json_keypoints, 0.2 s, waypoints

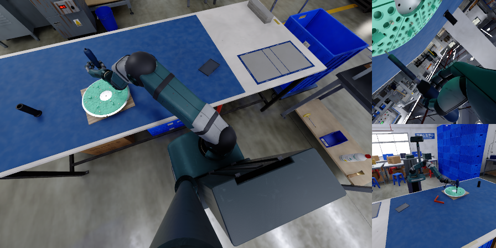R 725 456 178, 100 0 -2, 0 100 0, 24, tips 17 29 123, 22 67 125, 4 68 125. Base. Camera -7 155 725, 34 -12 -93, -33 -95 0
{"arm": {"points": [605.0, 456.4, 180.4, 724.9, 434.4, 177.6, 725.0, 477.9, 177.5], "thumb": [16.6, 29.1, 123.4], "index": [21.7, 67.3, 125.0], "middle": [4.1, 67.9, 124.7]}, "base": [0.0, 0.0, 0.000]}

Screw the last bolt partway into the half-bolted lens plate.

{"arm": {"points": [603.7, 456.0, 175.3, 723.7, 441.4, 175.8, 723.8, 470.1, 175.7], "thumb": [17.8, 52.6, 114.7], "index": [20.1, 49.8, 118.7], "middle": [4.0, 60.6, 121.6]}}
